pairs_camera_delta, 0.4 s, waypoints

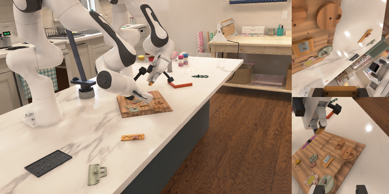R -27 -29 1237, 47 13 87, 74 48 -48, 39. L 35 -83 1412, -37 84 -40, 33 -28 -90, 42. Camera 567, -6 -94 -35

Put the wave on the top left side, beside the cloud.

R: position x=-8 y=+43 z=-43 rotation rx=-24.9 ry=-7.2 rz=-4.7 | L: position x=-9 y=+29 z=+11 rotation rx=+22.0 ry=+4.6 rz=-13.5 grip=-10
